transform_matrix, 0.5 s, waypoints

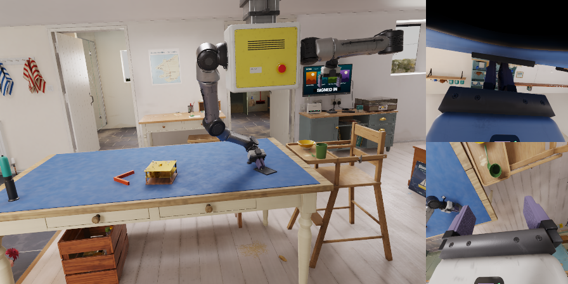R 330 -499 453, 17 -3 -98, -17 -99 0, 94. L 205 -53 25, -80 -16 -57, 19 -98 0, 8. Base. Camera -1265 336 587, 96 -8 -26, -9 -99 -5
right matrix: 0.970 -0.172 0.172 0.330 -0.169 -0.985 -0.032 -0.499 0.175 0.002 -0.985 0.453; gripper: 0.094
left matrix: 0.562 0.191 -0.805 0.205 0.109 -0.982 -0.156 -0.053 -0.820 0.000 -0.573 0.025; gripper: 0.008
base: 0.000 0.000 0.000

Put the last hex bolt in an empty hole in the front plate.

right matrix: 0.970 -0.172 0.171 0.330 -0.169 -0.985 -0.033 -0.499 0.175 0.003 -0.985 0.453
left matrix: 0.781 0.192 -0.595 0.206 0.153 -0.981 -0.116 -0.054 -0.606 -0.001 -0.796 0.109; gripper: 0.000
